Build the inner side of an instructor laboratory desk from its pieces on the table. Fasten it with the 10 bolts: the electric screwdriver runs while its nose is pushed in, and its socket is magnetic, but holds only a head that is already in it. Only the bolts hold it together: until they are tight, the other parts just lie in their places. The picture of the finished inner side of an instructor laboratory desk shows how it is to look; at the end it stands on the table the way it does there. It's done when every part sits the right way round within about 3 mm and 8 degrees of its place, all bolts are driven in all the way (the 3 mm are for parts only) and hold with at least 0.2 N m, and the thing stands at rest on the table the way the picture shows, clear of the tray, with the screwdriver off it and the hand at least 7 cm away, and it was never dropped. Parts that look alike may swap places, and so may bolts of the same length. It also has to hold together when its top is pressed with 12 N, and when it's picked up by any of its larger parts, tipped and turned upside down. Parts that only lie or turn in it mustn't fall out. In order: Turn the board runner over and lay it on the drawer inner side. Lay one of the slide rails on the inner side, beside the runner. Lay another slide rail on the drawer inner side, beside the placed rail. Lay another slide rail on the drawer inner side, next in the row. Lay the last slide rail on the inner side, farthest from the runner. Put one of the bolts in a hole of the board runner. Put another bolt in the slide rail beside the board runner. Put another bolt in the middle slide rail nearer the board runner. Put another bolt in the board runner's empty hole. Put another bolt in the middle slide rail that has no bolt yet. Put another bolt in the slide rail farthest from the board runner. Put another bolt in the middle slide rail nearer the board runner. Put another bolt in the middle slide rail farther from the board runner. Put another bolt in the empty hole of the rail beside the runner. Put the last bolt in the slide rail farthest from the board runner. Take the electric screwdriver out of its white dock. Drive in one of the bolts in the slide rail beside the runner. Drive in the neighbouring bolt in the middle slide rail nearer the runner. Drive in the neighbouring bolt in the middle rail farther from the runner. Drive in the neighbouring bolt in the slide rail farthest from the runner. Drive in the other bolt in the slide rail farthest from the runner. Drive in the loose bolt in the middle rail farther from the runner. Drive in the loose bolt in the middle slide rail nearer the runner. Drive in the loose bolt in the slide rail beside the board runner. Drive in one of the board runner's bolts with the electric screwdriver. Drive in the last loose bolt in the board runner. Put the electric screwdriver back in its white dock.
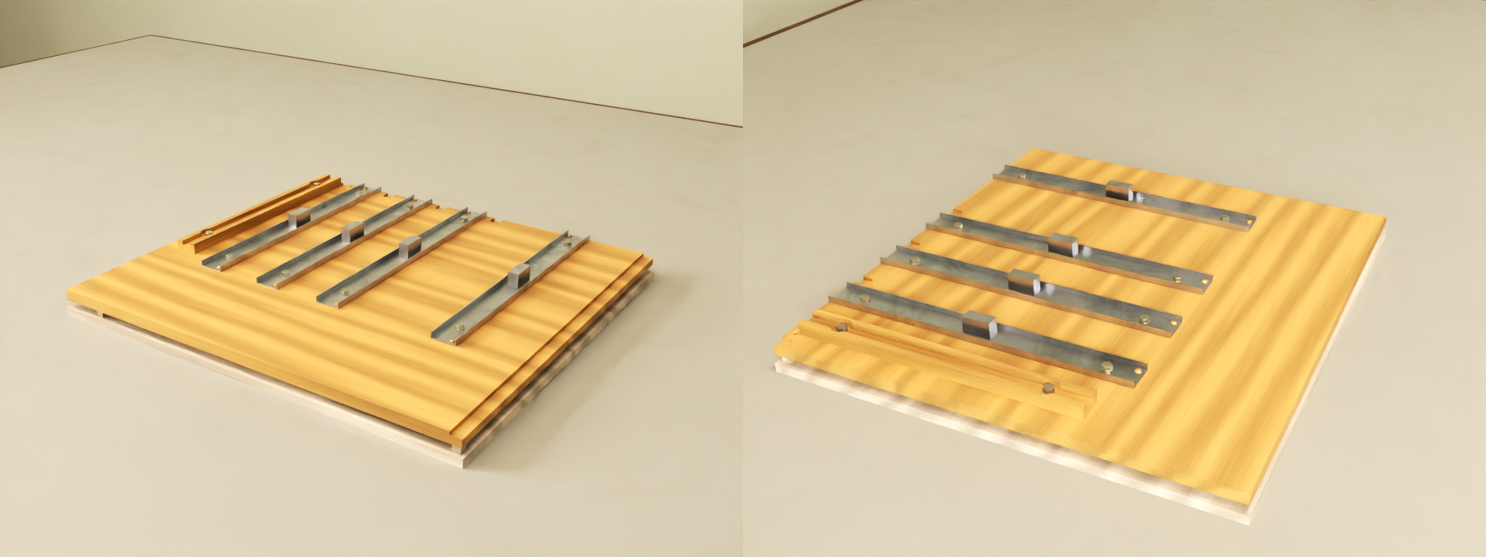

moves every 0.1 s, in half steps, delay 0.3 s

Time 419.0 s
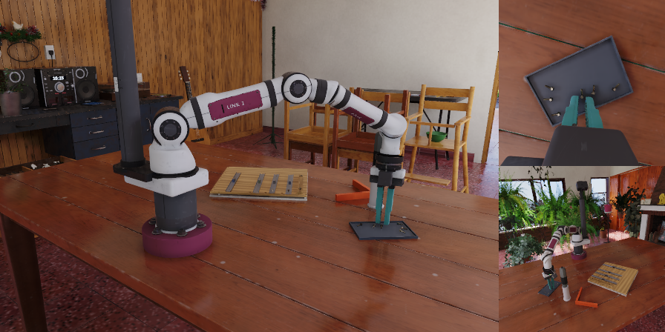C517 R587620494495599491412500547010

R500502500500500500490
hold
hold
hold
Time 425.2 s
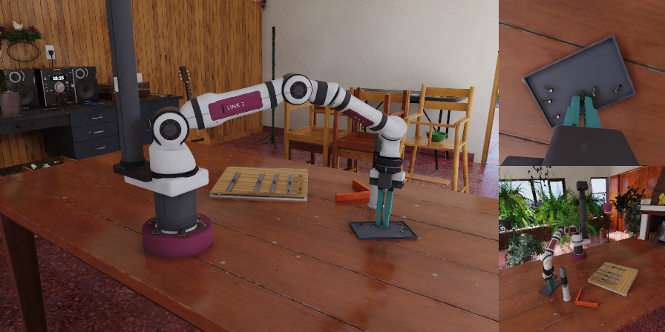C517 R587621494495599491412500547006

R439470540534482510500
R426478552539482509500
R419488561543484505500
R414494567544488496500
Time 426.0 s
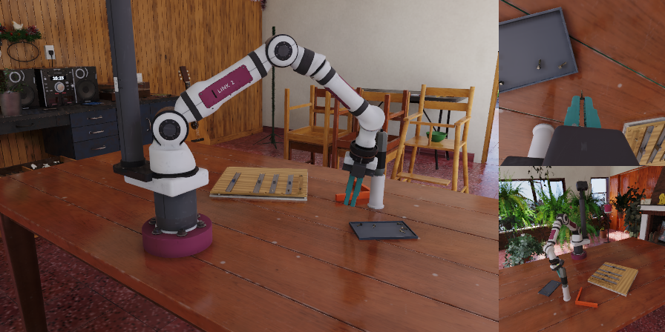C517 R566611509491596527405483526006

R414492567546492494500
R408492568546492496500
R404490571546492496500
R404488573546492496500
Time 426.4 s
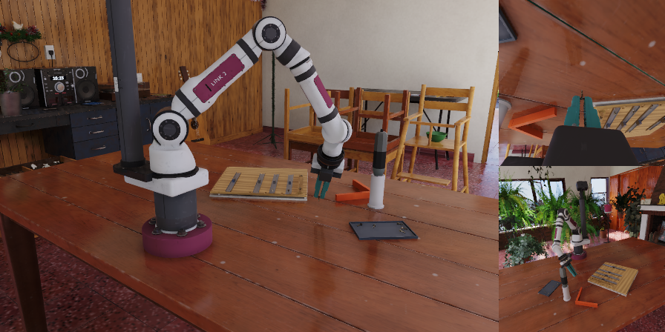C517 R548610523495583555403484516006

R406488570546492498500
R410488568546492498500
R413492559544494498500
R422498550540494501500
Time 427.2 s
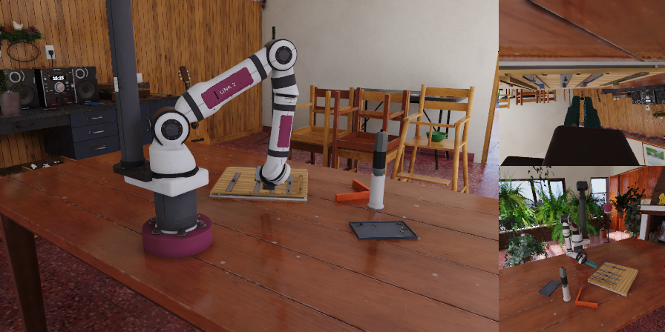C517 R510607551491536593401485496006

R498516500
hold
hold
hold
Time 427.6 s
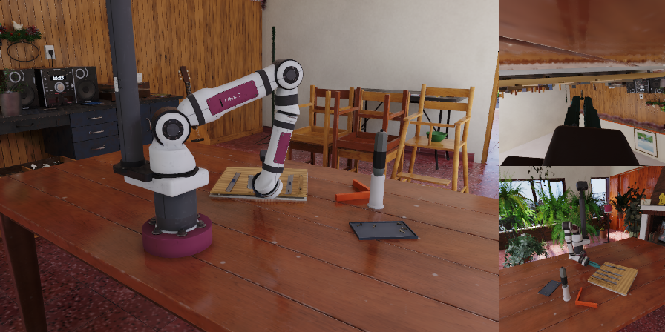C517 R505610554489528595401485493006

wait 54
R500502500
R502506502
R502508502
R500506502
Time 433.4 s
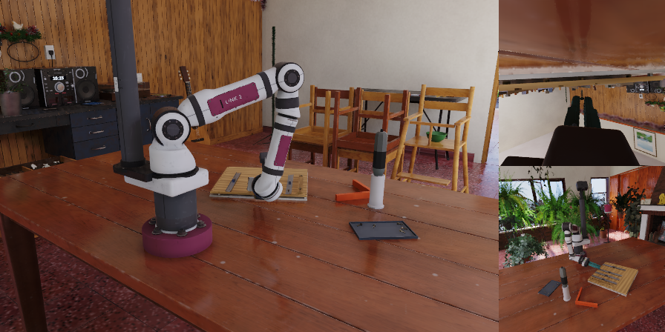C517 R505611554489527596401485493006

R500506502
R500508502
hold
R498504500
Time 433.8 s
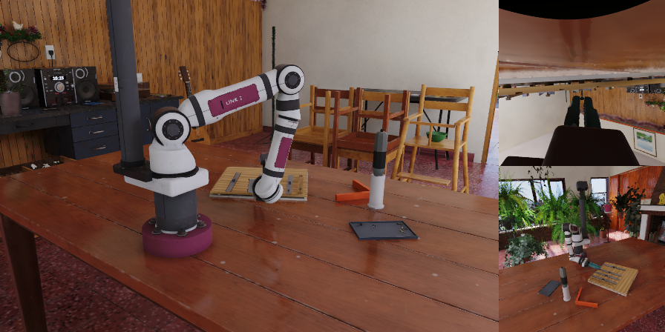C517 R505612554489527596401485493006

hold
hold
R498504500498500500500
hold
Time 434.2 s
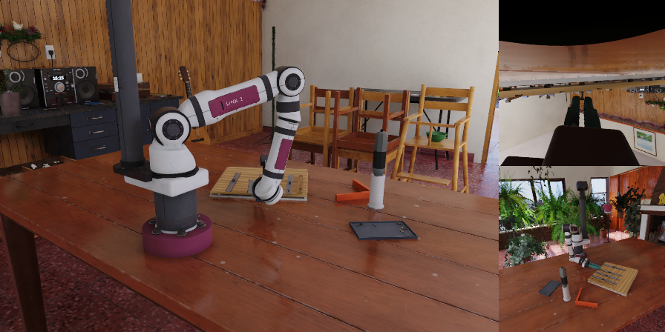C517 R505613554489527596401485493006

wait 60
R500504500
hold
R502502502
R502504502
hold
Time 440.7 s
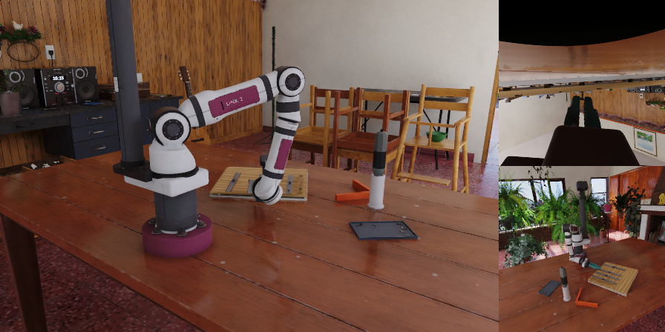C517 R505613554489527596401485493006

hold
hold
hold
hold
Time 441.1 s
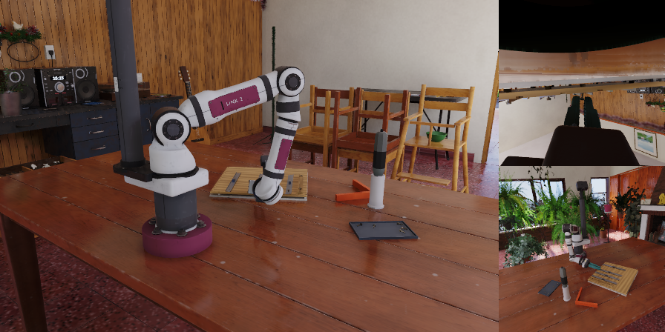C517 R506614555489527596401485493006

hold
hold
hold
hold
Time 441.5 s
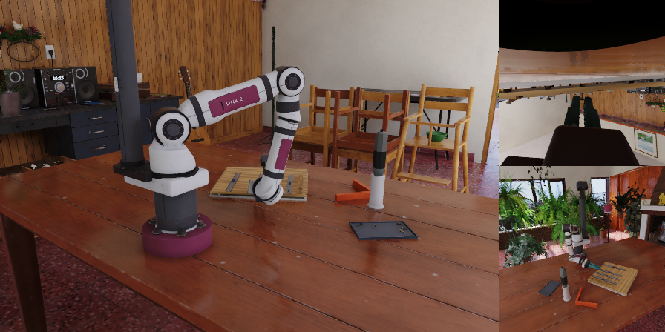C517 R506614555489527596401485493006

hold
hold
hold
hold
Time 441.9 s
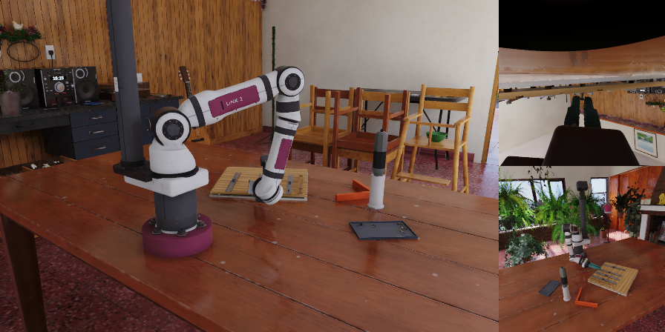C517 R506614555489527596401485493006

hold
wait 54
R500500500499500496500
R498500500501500490500
R498500500502500484500
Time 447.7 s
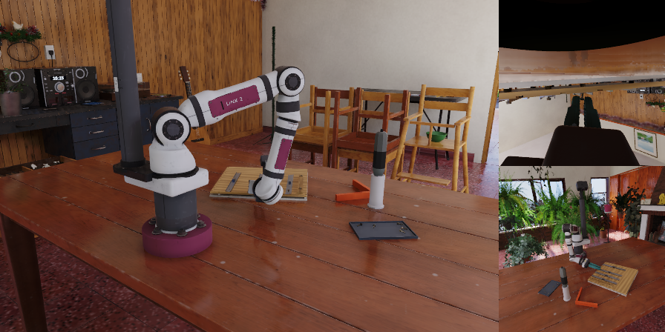C517 R506614555489527596401485493006

R498500500504500481500
R498500500502500484500
hold
R500500502
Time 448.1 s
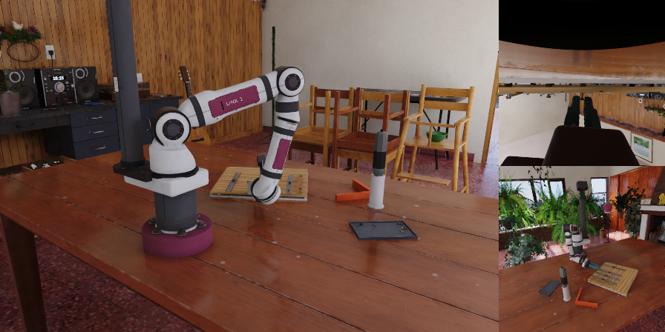C517 R505614555492527596400494493006

hold
hold
hold
hold
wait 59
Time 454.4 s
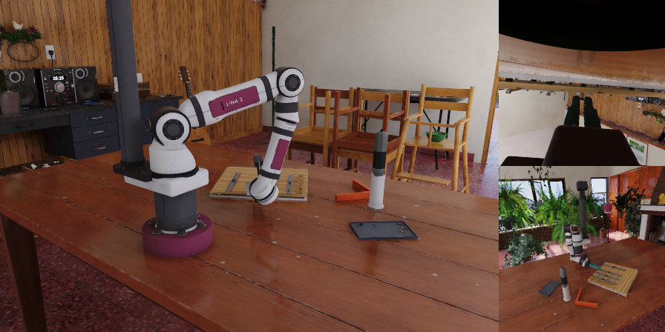C517 R505614555493527596400499493006

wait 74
R500502500
R500504500
hold
R498500500500500500515
R498500500500500500510
hold
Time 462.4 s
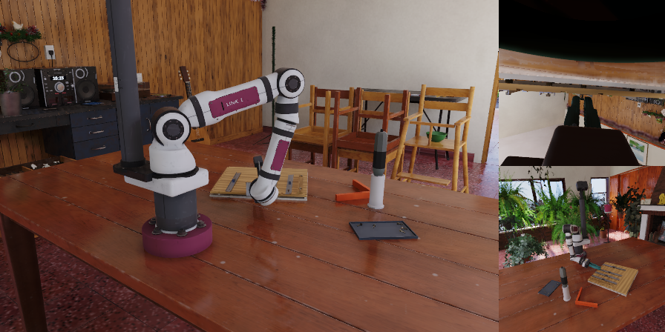C517 R505614555493527596400499493006

hold
hold
hold
R502492500
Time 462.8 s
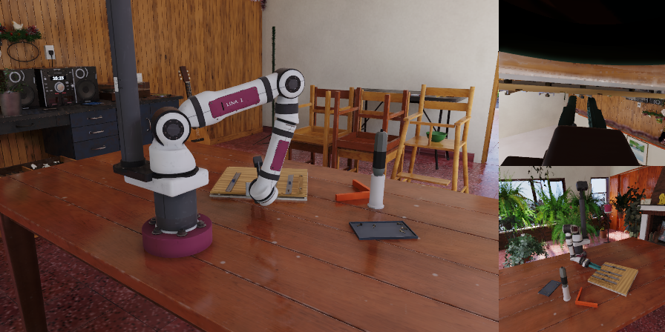C517 R505614555493527596400499493016

R506476499500500502500
R519466492503500512500
R541468475505500524500
R563476460504496532500
R578490446498488532500
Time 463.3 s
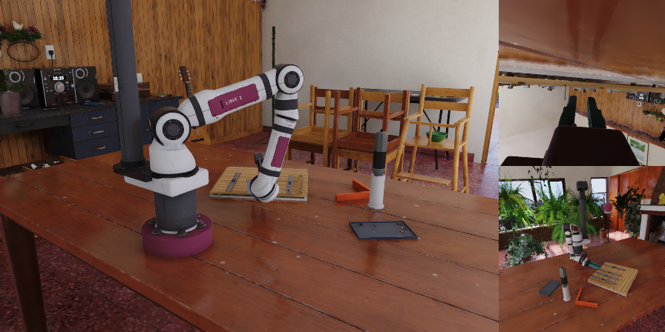C517 R506611554493527596400497493016

R585500437487480528500
R587506437474476519500
R585508437463476513500
R583508435454480506500
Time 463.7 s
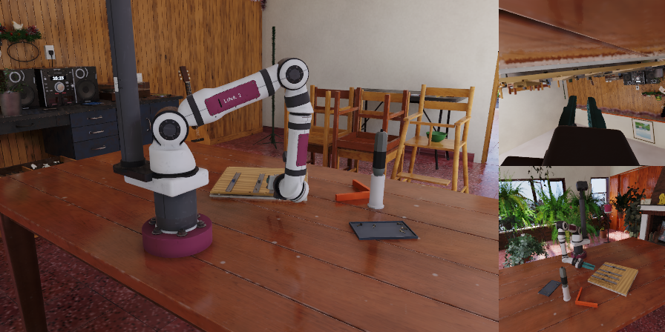C517 R517607546484523596403478489016

R581508437448484503500
R577508442443490499500
R572510447443496497500
R570508449443502495500
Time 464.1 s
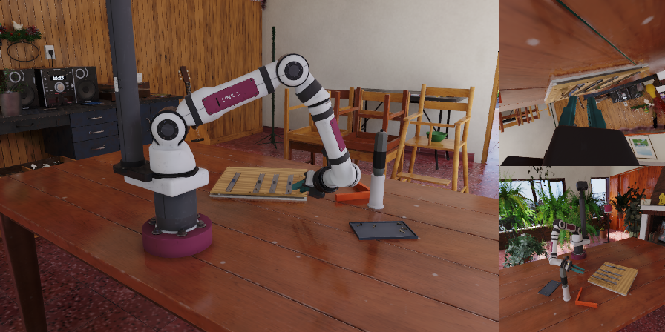C517 R538608531464546581409463481016

R568506451443508493500
R568506451444512491500
R568506451446516489500
R568506451448518486500
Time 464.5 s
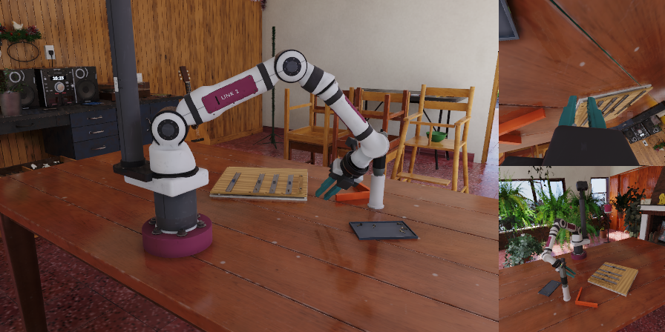C517 R553610519463575555409458496016

R568506451450522484500
R567504453453524482500
R567502455455526479500
R565504458457528477500
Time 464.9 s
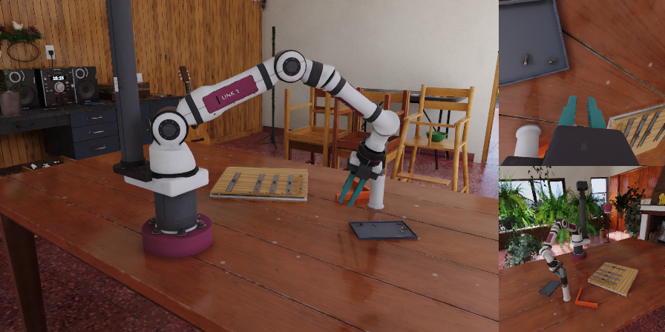C517 R567611508474593526408469522016

R554510463463524478500
R533518478478514485500
R517518490489506493500
R506510497
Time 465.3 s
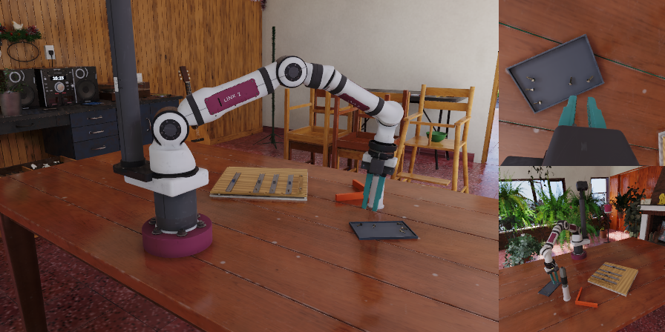C517 R581612498490600498412492546016

R500504500498500498500
hold
hold
hold
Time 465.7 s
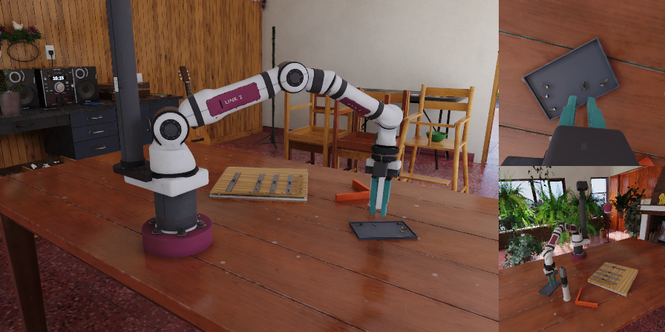C517 R585614496494599491414500551016

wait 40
R500502500500500500494
R498516496
R495530491500498500500
R493534491
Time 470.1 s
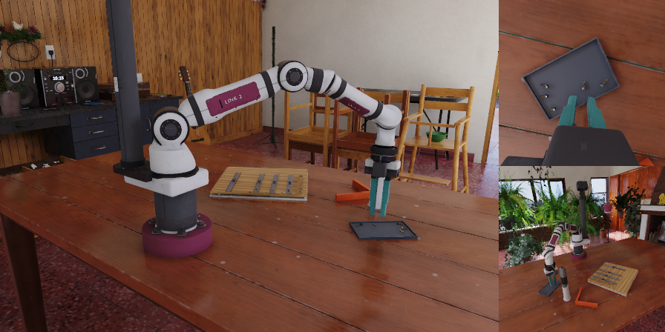C517 R584614496495599491414500551016

R495526495
R496516499
R498508500
R500504502500500500490
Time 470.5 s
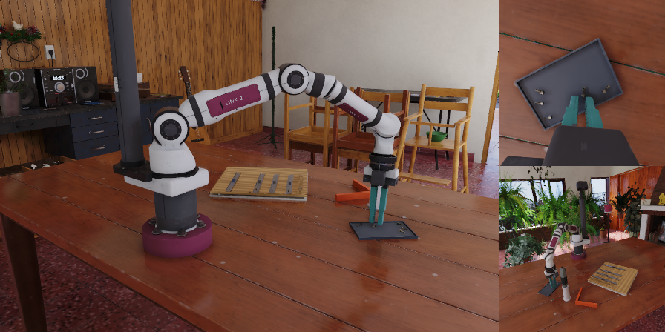C517 R583620494495599491413500550010

hold
hold
R500504500
hold
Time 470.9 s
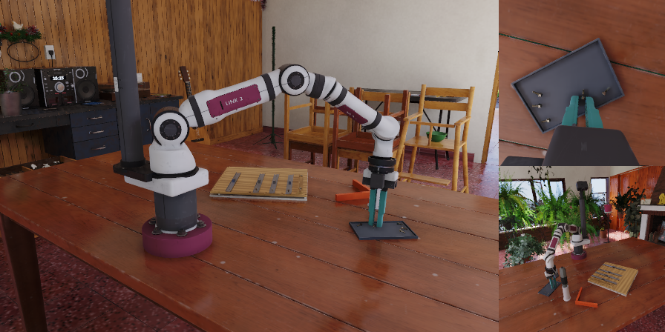C517 R583621494495599491413500550006

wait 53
R498492500500498500500
R496472501502498502500
R479458509509492505500
R456460518515484510500
R433468531524476513500
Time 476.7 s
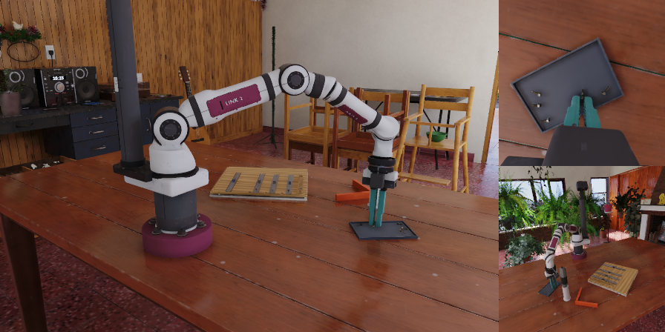C517 R583621494495599491413500549006

R415478543530472512500
R404488554533470504500
R401494563538470495500
R403496565539472493500
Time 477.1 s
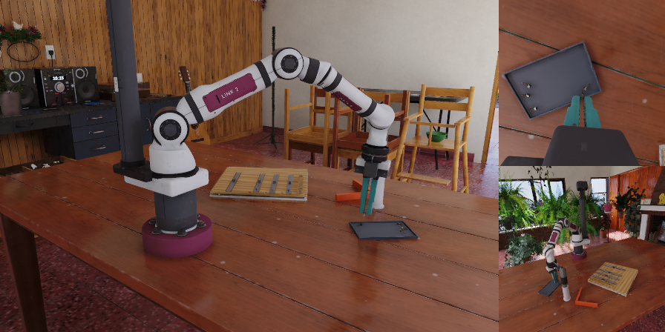C517 R575613498491600501408491539006

R407494564541472493500
R407494564542470495500
R408496566542470495500
R406496568542470499500
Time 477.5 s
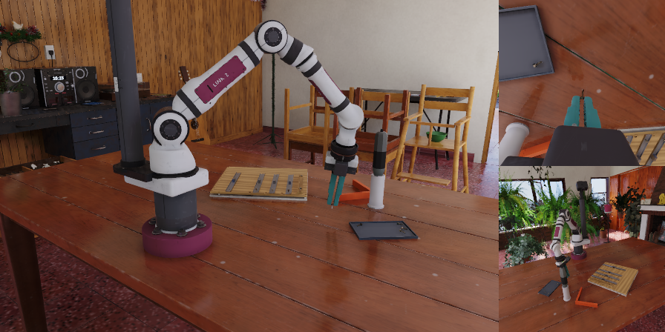C517 R554611510491597523402487516006

R404496569544470500500
R406494568545470502500
R406490570543468505500
R406488566543468509500
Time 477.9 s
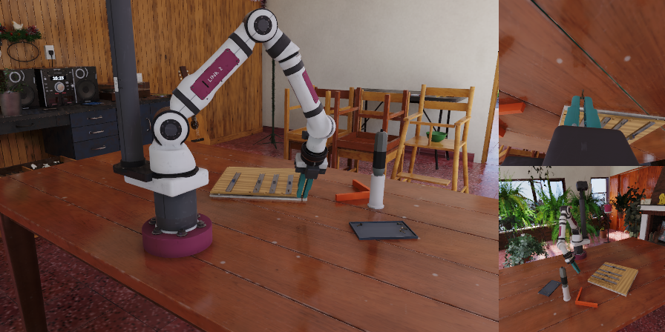C517 R535610524487587548401491491006

R403490563544468511500
R403490563542468513500
R403490563542468517500
R405490558540468517500
